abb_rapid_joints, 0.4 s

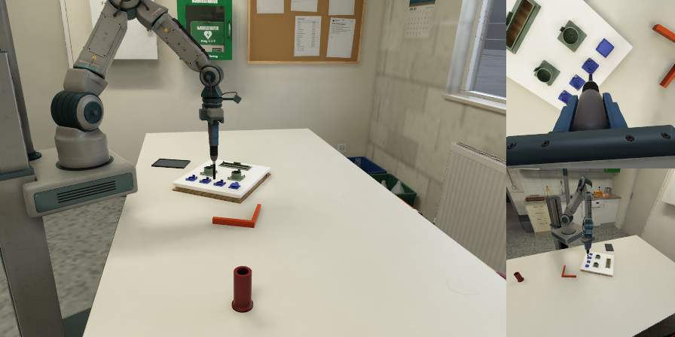R joints -27 31 -52 121 34 44 -28, 464 -109 201, 0 -1 -100, -32 -95 1, 34. Torso joints 546. Base. Camera -253 -1186 569, 60 72 -34, 77 -64 2
MoveAbsJ [-27.5,30.7,-51.9,120.8,34.5,44.5,-27.9], vmax, fine, tool0;
g_MoveTo 34.4;
Set_torso [546.5];
Set_base [0.0,0.0,0.0];

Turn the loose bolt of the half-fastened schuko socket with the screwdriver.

MoveAbsJ [-26.4,31.5,-50.6,121.3,35.7,43.1,-28.8], vmax, fine, tool0;
g_MoveTo 24.4;
